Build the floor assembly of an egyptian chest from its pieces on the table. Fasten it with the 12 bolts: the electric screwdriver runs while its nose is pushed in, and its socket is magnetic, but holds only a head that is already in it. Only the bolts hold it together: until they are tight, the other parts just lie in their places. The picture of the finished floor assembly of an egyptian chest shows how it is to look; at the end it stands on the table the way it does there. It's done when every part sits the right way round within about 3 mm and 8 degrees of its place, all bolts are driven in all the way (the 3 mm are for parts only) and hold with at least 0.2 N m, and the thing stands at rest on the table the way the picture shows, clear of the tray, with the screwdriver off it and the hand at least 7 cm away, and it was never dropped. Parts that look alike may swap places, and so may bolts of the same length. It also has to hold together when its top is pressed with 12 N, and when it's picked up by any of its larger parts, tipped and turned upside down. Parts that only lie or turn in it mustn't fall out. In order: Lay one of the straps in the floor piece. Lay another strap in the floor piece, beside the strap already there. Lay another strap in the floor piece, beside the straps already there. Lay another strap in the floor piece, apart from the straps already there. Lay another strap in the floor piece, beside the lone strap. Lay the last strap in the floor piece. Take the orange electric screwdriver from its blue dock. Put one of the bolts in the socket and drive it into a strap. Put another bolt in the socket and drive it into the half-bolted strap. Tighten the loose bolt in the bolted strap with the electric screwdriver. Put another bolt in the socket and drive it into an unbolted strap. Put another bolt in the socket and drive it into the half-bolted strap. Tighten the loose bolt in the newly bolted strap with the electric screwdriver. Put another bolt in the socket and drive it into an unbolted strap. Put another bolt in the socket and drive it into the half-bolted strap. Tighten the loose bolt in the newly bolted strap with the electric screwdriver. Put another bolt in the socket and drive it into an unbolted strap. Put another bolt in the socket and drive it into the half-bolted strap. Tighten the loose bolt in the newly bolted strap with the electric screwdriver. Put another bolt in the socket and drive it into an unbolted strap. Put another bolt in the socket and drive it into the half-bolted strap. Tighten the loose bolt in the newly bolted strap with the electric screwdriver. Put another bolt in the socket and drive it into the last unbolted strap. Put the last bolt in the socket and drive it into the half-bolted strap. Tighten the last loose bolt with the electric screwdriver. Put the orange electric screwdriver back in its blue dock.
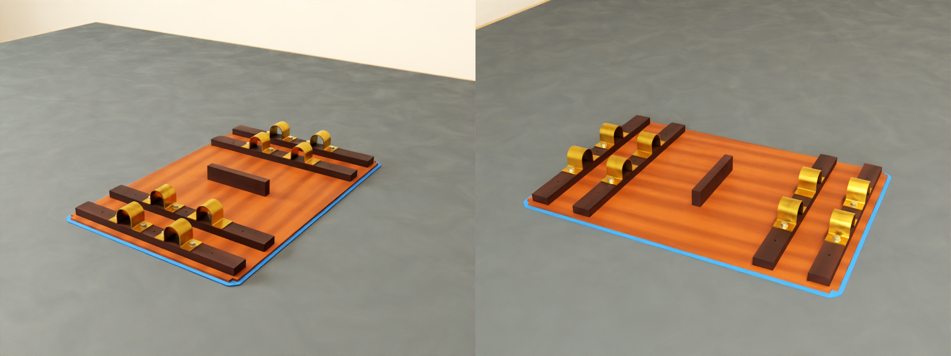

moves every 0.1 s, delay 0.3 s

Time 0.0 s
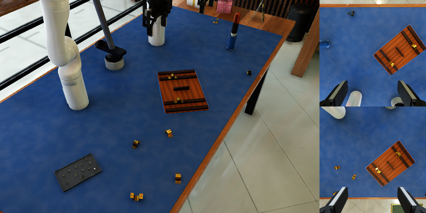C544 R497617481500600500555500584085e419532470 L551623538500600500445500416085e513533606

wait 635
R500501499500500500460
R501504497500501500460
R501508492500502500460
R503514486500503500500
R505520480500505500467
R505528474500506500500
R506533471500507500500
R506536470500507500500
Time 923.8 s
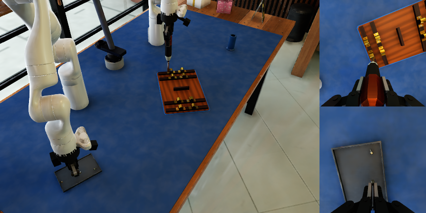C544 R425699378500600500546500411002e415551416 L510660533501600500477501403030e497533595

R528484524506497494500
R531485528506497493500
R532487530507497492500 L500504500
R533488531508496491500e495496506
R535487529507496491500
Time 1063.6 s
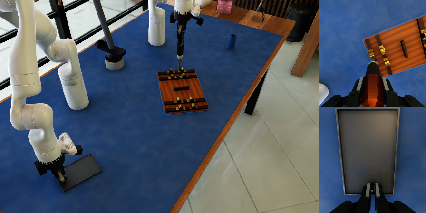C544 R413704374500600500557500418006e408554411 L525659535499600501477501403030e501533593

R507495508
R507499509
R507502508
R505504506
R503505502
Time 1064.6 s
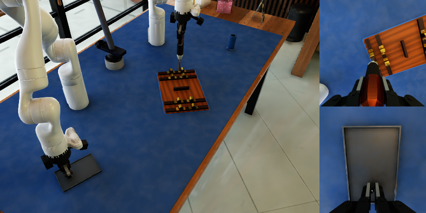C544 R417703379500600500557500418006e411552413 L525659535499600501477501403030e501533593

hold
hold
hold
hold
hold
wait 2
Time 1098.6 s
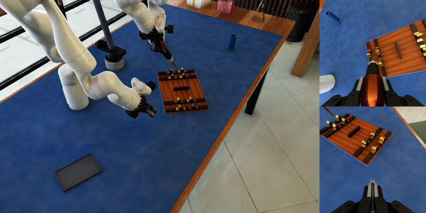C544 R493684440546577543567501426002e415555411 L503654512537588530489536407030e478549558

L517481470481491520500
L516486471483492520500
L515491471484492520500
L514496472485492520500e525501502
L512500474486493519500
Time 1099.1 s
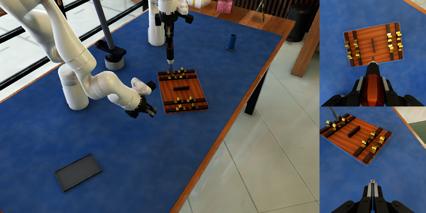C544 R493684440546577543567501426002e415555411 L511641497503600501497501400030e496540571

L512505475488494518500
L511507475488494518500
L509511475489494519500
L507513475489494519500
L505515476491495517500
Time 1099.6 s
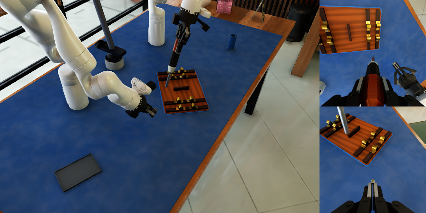C544 R493684440546577543567501426002e416554411 L518640483471592474514477404030e509541572

L504516477492496515500
L502515481494497511500
L501513487496498508500
L498509491497499505500
L498507496
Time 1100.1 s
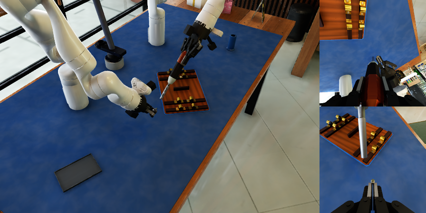C544 R493684440546577543567501426002e416555411 L522646471449574456531468411030e527549565

L497503499
hold
hold
L500499500
hold
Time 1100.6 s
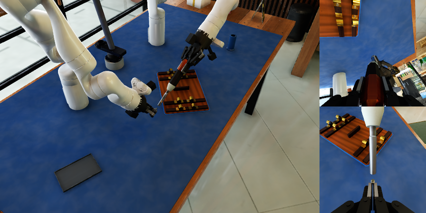C544 R493684440546577543567501426002e415555411 L522651466445568452535467413030e532553561

hold
hold
L500499500499500501500
hold
hold
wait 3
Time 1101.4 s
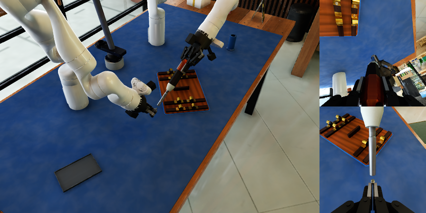C544 R493684440546577543567501426002e415555411 L522651466444567451535466413030e532553561

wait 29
L500500500
L499501499e496500497
L498503499
L497504498
L498505498
L497504498
L498503499
L499502499
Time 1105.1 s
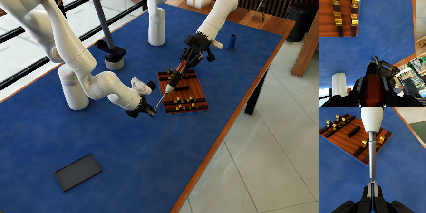C544 R493684440546577543567501426002e415555411 L521653466444567451536466413030e531554560

hold
L498500499
L497499498501500499500
L496497497
L494494495503500497500
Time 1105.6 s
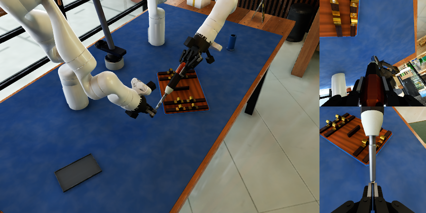C544 R493684440546578543567501426002e416555411 L520654465444567451536466413030e532555559

L491491493506500494500
L488488490508500491500
L488488490508500491500
L491492492508496495500
L496497496509488503500
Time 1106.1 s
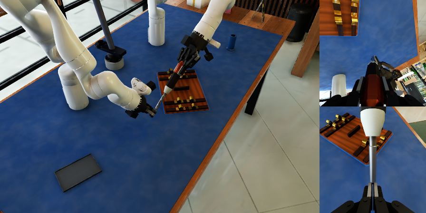C544 R493684440546578543567501426002e416555411 L518651463449574456533470411030e527553558

L499500499510481508500
L499501500511479510500
L498500500511479510500
L498500499511479510500
L498500499511479510500
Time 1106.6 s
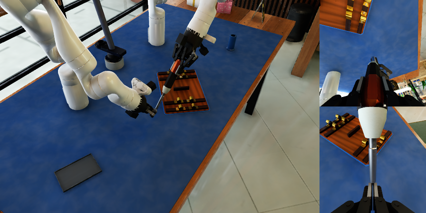C544 R493684440546578543567501426002e416555411 L515648460455581461550487415030e518552555

L499500500511479510500
L499500500511479510500
L499500500511479510500e490500497
L498500499511479510500
L498500499511479510500
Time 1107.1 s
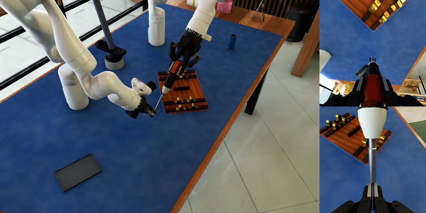C544 R493684440546578543567501426002e416555411 L515648460456581461579514441030e515552555

L498500499511479510500
L498500500510479510500
L499500500508483508500
L499499499505491504500
hold
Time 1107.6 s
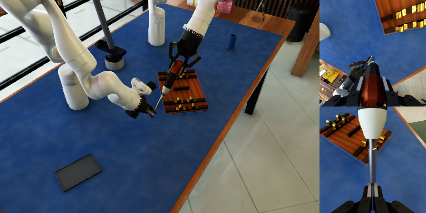C544 R493684440546578543567501426002e416554411 L514648460457581460590538480030e511552553

L499500499
hold
hold
hold
hold
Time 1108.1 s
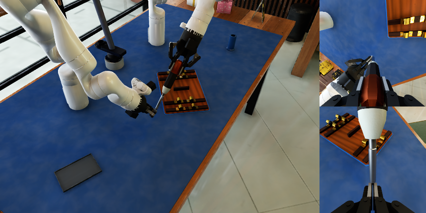C544 R493684440546578543567501426002e416554411 L514648460457581460590544494030e510552553

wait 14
R500499501500500500514
R500499501500500500510
hold
hold
R500501499
hold
hold
L501498501
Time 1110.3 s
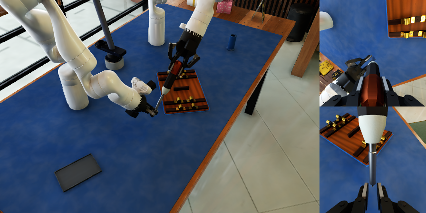C544 R493684440546578543567501426016e416554412 L514648460457581460590544493030e510552553

L502497501
L503495502
R499499499 L504492505499501500500
R499497499 L506490511498503498500
R496494497 L508489518498507495500
R491490495 L509489524498512491500
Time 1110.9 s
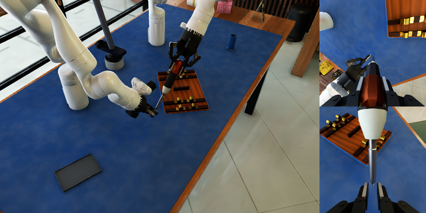C544 R493684440546578543567501426016e416554411 L515647460457581460590544493030e510552553

R486486491500500500540 L510489530497517488500
R481481488500500500540 L511491536496522486500
R477478486501500500540 L511494540496524485500
R473476484501500500540 L510496542497526484500e492487523
R471475484500500500525 L510497542498527484500
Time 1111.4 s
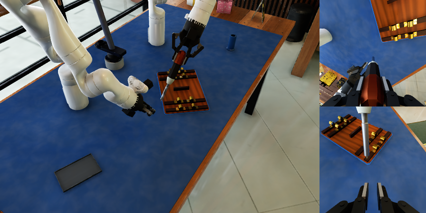C544 R489680438546578543567500426016e412551415 L518642471461585464592532476030e509547561

R470475483 L509499543499527485500
R473478484 L509500543499527486500
R477481487 L509501542500528487500
R483485491501499500500 L510502541501529488500
R489490493 L509504540502529489500
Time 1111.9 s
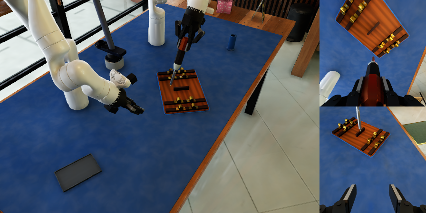C544 R475667430547578542567500426060e402543428 L524640493473593475575505434030e506539575

R494495496 L509506540502529489500
L510507540503529489500
L510510540504528490500
L509511538505527492500
L507513534505524494500
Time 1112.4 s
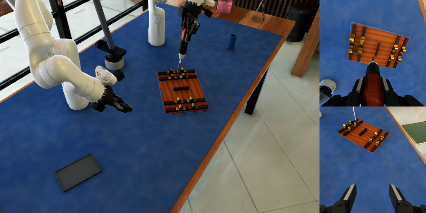C544 R467660425547577543567500426060e398540433 L528643515485598488531493405030e504535587

L506514526504520495500
R500499500 L504516518503514496500
L502514510502508497500
L500511505501504499500
L499507502
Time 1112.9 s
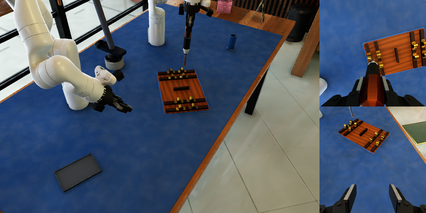C544 R467660425546577543567500426060e398541433 L533649533496600499485499401030e502533595

L500504501
hold
hold
hold
hold
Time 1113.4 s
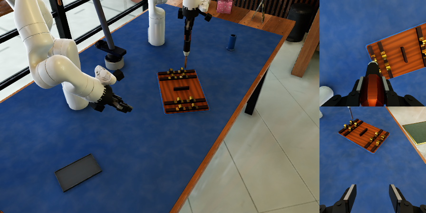C544 R467660425546577543568500426060e398540433 L533655536498600501477501403030e503533594

hold
hold
hold
hold
hold
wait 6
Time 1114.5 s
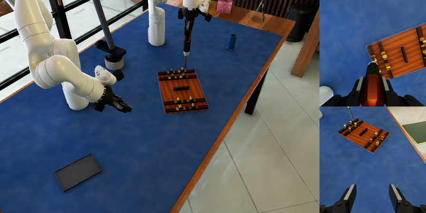C544 R467660425546577543567501426060e398540433 L533655536498600501477501403030e503533594

hold
hold
hold
hold
hold
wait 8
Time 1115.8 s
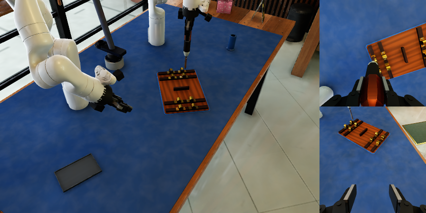C544 R467660425546577543567501426060e398540433 L533655536498600501477501403030e503533594

hold
hold
hold
hold
hold
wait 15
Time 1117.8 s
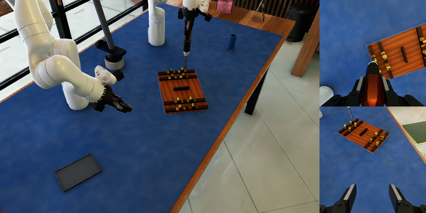C544 R467660425546577543567501426060e398540433 L533655536498600501477501403030e503533594

hold
hold
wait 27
L500500499
L500502499
L500504500
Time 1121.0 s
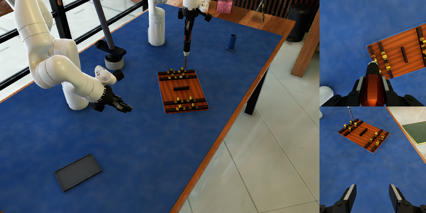C544 R467660425546577543567501426060e398540433 L533655536498600501477501403030e503533594

L500505501
L500505500e497501496
L500504500
L500503500
L500502500
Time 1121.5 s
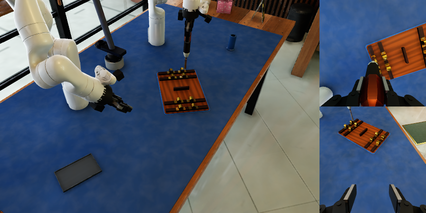C544 R467660425546577543567501426060e398540433 L533657536498600502477501403030e503534593

L500502500
L500502500
hold
hold
hold
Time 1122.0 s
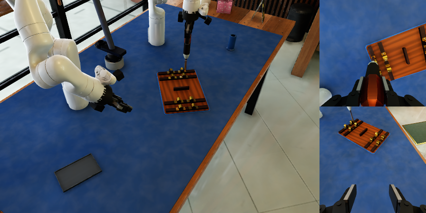C544 R467660425546577543567501426060e398540433 L533659536498600502477501403030e503534591

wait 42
L500499499
hold
L501500500
L501501500
L500502500
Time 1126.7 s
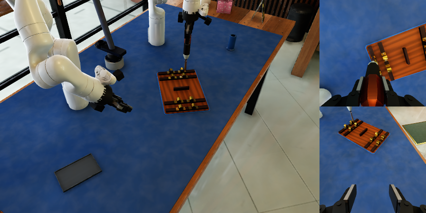C544 R467660425546577543567501426060e398540433 L533659536498600501477501403030e503534591

L500501500500500499500
hold
hold
hold
hold
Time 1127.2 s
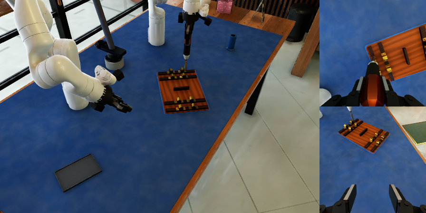C544 R467660425546577543567501426060e398540433 L533660536498600502477501403030e503534590

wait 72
L500502500
L500503500
L500504500
L500505500
L500505500
L500505500
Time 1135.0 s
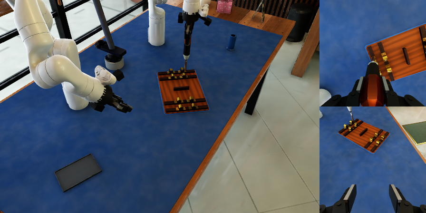C544 R467660425546577543567501426060e398540433 L533660536498600502477501403030e503534590

hold
hold
L501505500
hold
L500505500
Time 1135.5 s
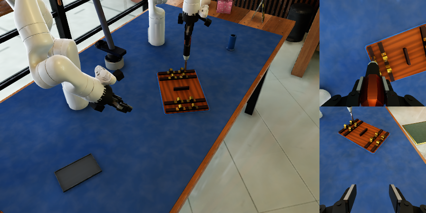C544 R467660425546577543567501426060e398540433 L533661536498600502477501403030e503534589

hold
hold
L500506500
hold
hold
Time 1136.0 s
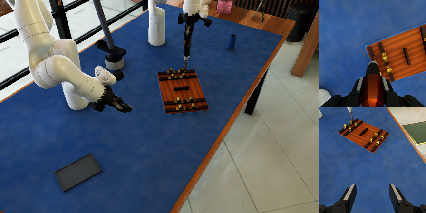C544 R467660425546577543567500426060e398540433 L533661536498600502477502403030e503534589

L500506501
hold
hold
hold
hold
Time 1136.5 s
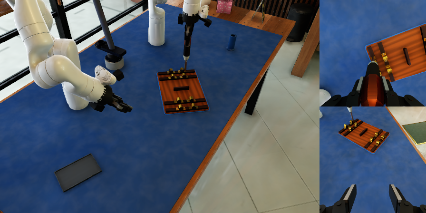C544 R467660425546577543567500426060e398540433 L533661536498600502477502403030e503534589

hold
hold
hold
hold
hold
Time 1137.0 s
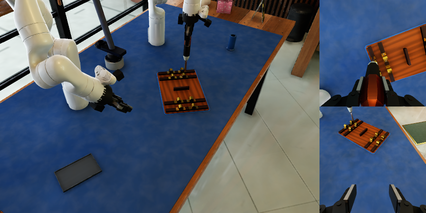C544 R467660425546577543567501426060e398540433 L533661536498600502477501403030e503534589

hold
hold
hold
hold
hold
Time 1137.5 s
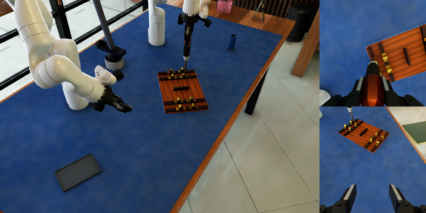C544 R467660425546577543567501426060e398540433 L533662536498600502477501403030e503534589

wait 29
L500502501
L499499501
L502499500501500502500
L507500497502500505500
L514502494504500509500
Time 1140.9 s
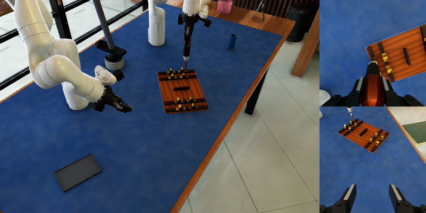C544 R467660425546577543567501426060e398540433 L533661536498600502477501403030e503534589

L518504492506500512500
L523506490507500515500
L525507490507500516500
L525510489507500516500
L525512490507500516500
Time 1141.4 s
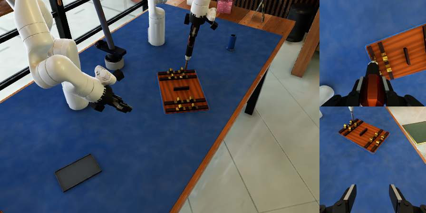C544 R467660425546578543567500426060e398540434 L539661533485599507477504403030e511538580

L524513490507500515500
L522514492506500513500e541544470
L517512493505500510500
L513509495504500508500
L508503497
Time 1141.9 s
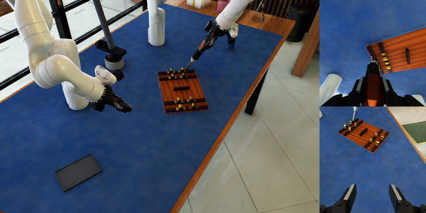C544 R467660425546578543567500426060e398540434 L552665528454586520475508404030e538558558

L504496498500500500500
L503492498
L503491498
L502494499
hold
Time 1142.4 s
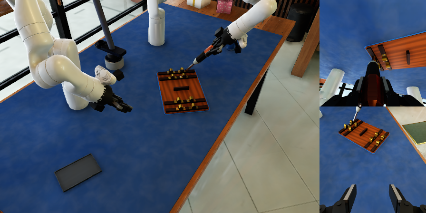C544 R467660425546577543568500426060e398540433 L558668526443579524474510404030e549571552

hold
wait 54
L500497500
L500495499
L499491499500500499500
L497487499500500498500
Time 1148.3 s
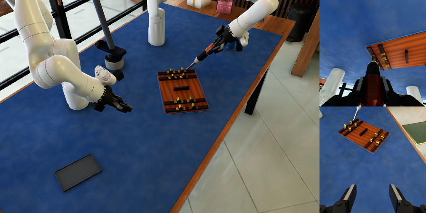C544 R467660425546577543567501426060e398540433 L559666525443579524474510404030e549571552

L491483499500501495500
L485481498500501492500
L476480498499502488500
L470481500499502485500
L464485501499502484500e443462519
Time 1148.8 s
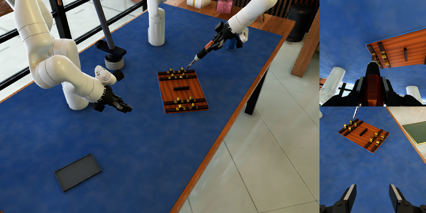C544 R467660425546577543567501426060e398540433 L557661525446581524474511404030e546567554

L462489501499502483500
L462493501499502483500
L464497501499502484500
L470503502499502487500
L477505501499501490500
